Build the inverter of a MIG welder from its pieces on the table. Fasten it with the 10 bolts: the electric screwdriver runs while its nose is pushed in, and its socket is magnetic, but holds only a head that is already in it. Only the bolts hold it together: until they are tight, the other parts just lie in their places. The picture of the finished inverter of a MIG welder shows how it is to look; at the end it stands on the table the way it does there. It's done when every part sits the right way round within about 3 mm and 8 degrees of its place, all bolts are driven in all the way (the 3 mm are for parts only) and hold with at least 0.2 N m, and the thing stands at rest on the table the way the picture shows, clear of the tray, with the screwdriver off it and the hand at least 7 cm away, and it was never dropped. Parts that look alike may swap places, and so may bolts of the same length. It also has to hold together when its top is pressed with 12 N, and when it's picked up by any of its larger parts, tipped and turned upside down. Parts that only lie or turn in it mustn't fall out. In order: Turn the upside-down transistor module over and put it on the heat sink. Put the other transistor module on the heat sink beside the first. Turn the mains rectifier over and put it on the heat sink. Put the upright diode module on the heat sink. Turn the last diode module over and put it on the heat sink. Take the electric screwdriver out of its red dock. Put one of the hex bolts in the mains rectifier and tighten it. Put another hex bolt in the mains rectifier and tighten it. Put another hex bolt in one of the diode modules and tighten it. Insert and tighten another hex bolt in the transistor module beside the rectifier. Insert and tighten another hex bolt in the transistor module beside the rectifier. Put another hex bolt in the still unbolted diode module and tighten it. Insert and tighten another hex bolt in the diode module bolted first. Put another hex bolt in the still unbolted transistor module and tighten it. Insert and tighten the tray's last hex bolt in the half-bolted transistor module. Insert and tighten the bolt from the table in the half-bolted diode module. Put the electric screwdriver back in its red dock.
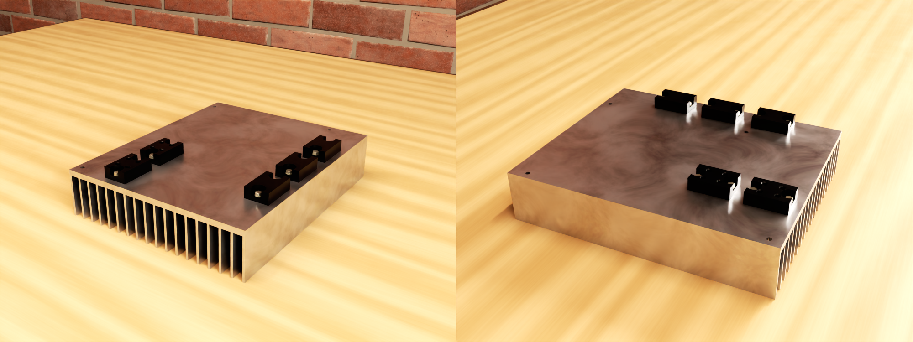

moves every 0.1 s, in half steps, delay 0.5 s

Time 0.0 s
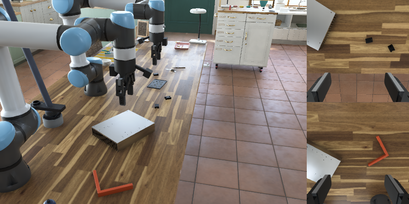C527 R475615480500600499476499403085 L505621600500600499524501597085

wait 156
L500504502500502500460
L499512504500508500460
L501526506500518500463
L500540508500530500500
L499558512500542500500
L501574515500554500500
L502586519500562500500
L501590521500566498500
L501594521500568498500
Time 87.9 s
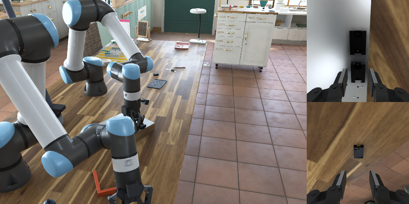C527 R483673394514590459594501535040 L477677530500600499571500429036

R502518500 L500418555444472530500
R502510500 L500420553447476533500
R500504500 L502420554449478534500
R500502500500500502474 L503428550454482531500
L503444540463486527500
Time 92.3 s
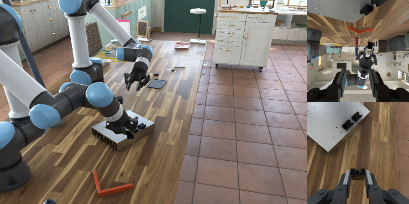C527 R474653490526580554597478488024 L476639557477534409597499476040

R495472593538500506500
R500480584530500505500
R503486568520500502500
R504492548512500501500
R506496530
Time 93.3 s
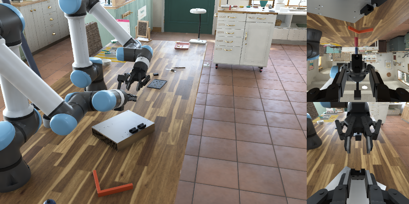C527 R471640539522537590597500476024 L476639557477534409597499476040

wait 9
L498500500
L497504495
L498508489
L495514478502500502500
L491518469
L489518469
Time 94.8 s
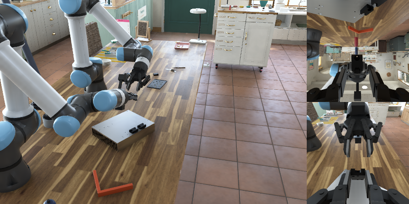C527 R471640541523535591597500476024 L476639557477534409597499476040

L490514473
L492510480
L497508487
hold
hold
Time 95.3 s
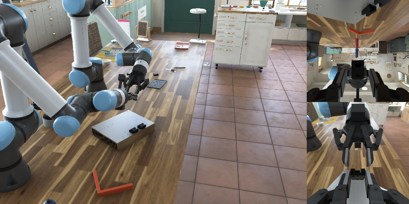C527 R471640541523536591597500476024 L474642552477535409597501476040

L500500500500498502500
L500500500500498502474
L500500500500500500500
hold
hold
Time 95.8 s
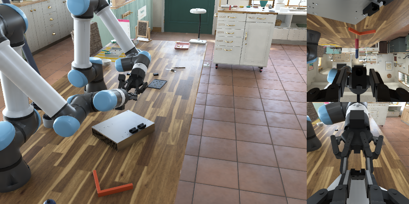C527 R471640541523535591597500476024 L473644548477534409597500476040

hold
hold
hold
hold
hold
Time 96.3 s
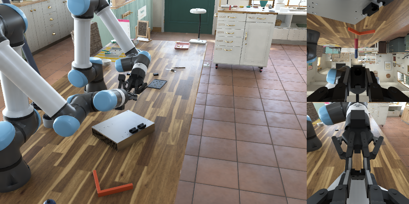C527 R471640541522535591597500476024 L473644548478534409597501476024

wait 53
R502500500500500498516
hold
hold
hold
L500500500
hold
R500500498
R498496491
R496494483
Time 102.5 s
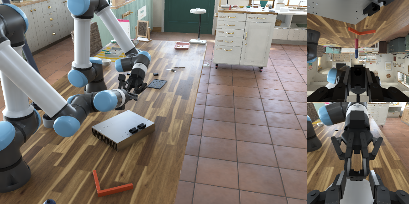C527 R471640541522535591597500476040 L473644548477534409597501476024

R493490468 L503496507
R489484450498500500504 L506496512502500498500
R484484433 L504500509508502494500
R482490418 L502506500517504487500
R480498405498500502500 L499516487527506481500
R478506397 L496524474534508475500
R477510392 L494532464544512469500
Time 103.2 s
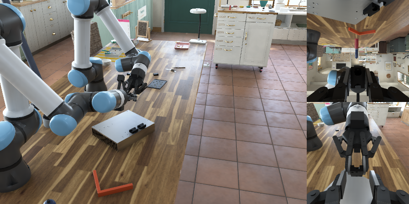C527 R470638537522535591597500476040 L473644548477534409597501476024

R475508394 L493538457551514466500
R476504398 L492540453553518467500
R478504405 L493542449555520467500
R481504420 L491540451556522470500
R483506439 L489536457556524472500
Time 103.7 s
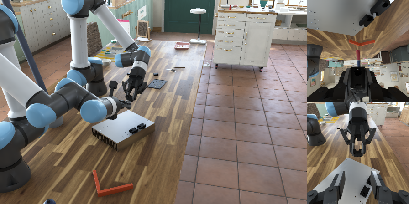C527 R465637514523535591597499476044 L473647546479553418595493471024

R487506458 L489538459555524475500
R494504474 L489542459550522478500
R499502485 L491546465540518485500
L495544476529514490500
L497534487515508495500
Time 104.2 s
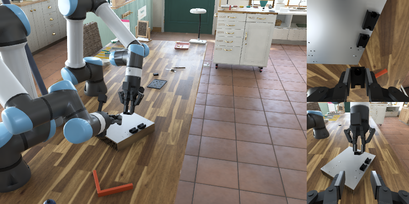C527 R458638488523535591597499476044 L471659533488589457584486448024

L499522494
hold
L500504500
hold
hold
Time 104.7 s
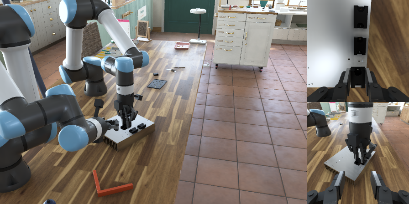C527 R456639481521535591597500477044 L469670524500600498571498430024

hold
hold
hold
hold
hold
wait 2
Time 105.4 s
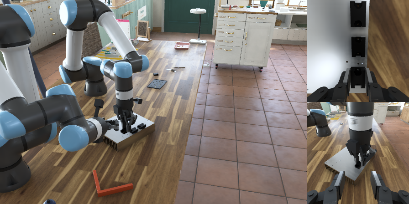C527 R456639481521535591597500477044 L469673523501600499570499429024

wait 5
L498506500
L498512498
L498518498
L500520498
L500518500
L502512500
L500508500
L500508500
L498506500
L498506500
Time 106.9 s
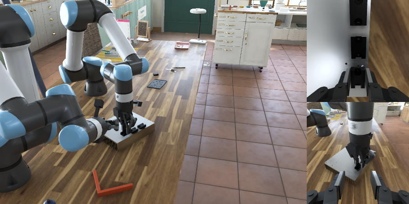C527 R456639481521536591597500477044 L469677523501600500570499429024

hold
hold
hold
hold
hold
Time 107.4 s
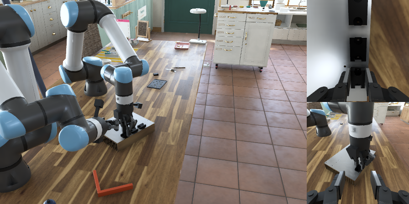C527 R456639481521535591597500477044 L469679523501600499570499429024

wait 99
L498506500500500500515
L498506500500500500512
hold
hold
hold
hold
hold
L500492502
L499482504
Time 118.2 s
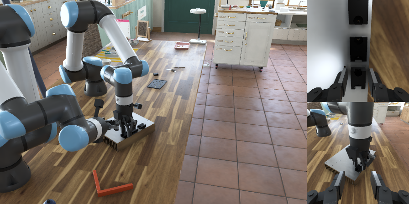C527 R456639481521535591597500477044 L469680522501600499570499429036

L502470511500496500500
L505462524500492500508
L505464550500486500500
L506474575500480502500
L512486591500472502500
L516498600502470500500
L517502604502468500500
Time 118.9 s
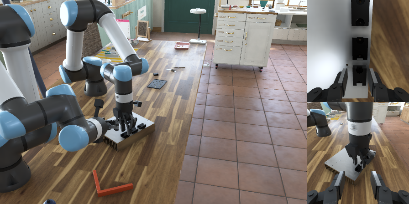C527 R456639481521535591597500477044 L469676524501600499571499430036

L518502602502468500500
L515498604502468500500
L511496607502468500500
L511498607502468498500
L512500609502468498500
